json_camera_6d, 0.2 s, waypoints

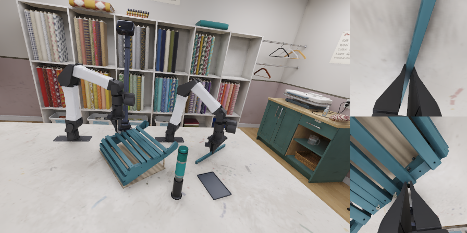R -331 80 894, -10 93 35, -98 -3 -21, 6. L 226 218 967, 2 88 48, -68 -34 65, 10. Camera 556, 11 -92 -37
{"right": {"position": [-0.331, 0.080, 0.894], "rotation": [0.188, 0.366, -0.912, -0.977, -0.028, -0.213], "gripper": 0.006}, "left": {"position": [0.226, 0.218, 0.967], "rotation": [-0.729, 0.343, -0.593, -0.684, -0.338, 0.646], "gripper": 0.010}}

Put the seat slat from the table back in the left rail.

{"right": {"position": [-0.328, 0.080, 0.897], "rotation": [0.242, 0.365, -0.899, -0.965, -0.008, -0.263], "gripper": 0.000}, "left": {"position": [0.226, 0.218, 0.967], "rotation": [-0.728, 0.343, -0.593, -0.685, -0.338, 0.646], "gripper": 0.000}}
